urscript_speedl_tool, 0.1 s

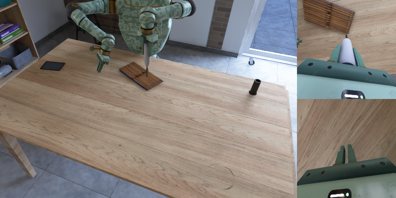R -327 893 1245, -38 90 -21, -44 3 90, 10. L -3 674 1107, 0 100 1, 72 1 -69, 36. Base. Camera 948, 0 68 73, 100 -1 0

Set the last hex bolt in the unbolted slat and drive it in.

speedl(in_tool([0.115, 0.084, 0.050, -0.26, -0.20, 0.60]), a=5) # right
rq_move(232) # right
speedl(in_tool([0.000, 0.000, 0.000, 0.00, 0.00, 0.00]), a=5) # left
rq_move(195) # left
set_base([0.000, 0.000, 0.00])
